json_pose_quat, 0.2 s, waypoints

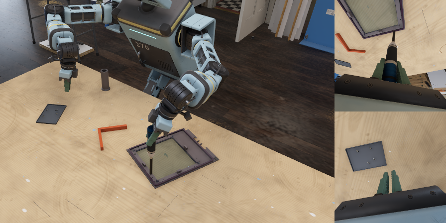R 529 -178 99, 8 -13 -99, -84 -55 1, 9. L 669 442 210, 27 -33 -90, 77 64 -1, 30. Base. Camera 1368 994 989, -66 -46 -59, -59 81 4
{"right": {"position": [0.529, -0.178, 0.099], "rotation": [0.040, 0.876, -0.475, 0.067], "gripper": 0.009}, "left": {"position": [0.669, 0.442, 0.210], "rotation": [0.199, 0.411, 0.884, -0.096], "gripper": 0.030}, "base": [0.000, 0.000, 0.000]}

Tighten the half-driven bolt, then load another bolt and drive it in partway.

{"right": {"position": [0.557, -0.181, 0.082], "rotation": [0.015, 0.944, -0.327, 0.041], "gripper": 0.010}, "left": {"rotation": [0.199, 0.411, 0.885, -0.096], "gripper": 0.000}}
